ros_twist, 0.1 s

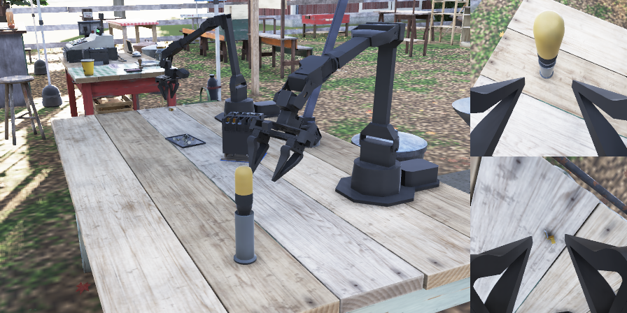R 293 -769 67, 2 -2 -100, -83 -56 -1, 42. L 476 627 174, 50 17 -85, 34 -94 1, 61. Camera 897 1484 525, -36 -88 -31, -92 39 -2

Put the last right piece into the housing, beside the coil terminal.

right_twist: {linear: {x: -0.005, y: 0.001, z: -0.018}, angular: {x: 0.16, y: -0.11, z: -1.02}}
right_gripper: {position: 0.042}
left_twist: {linear: {x: 0.000, y: 0.000, z: 0.000}, angular: {x: 0.00, y: 0.00, z: 0.00}}
left_gripper: {position: 0.061}
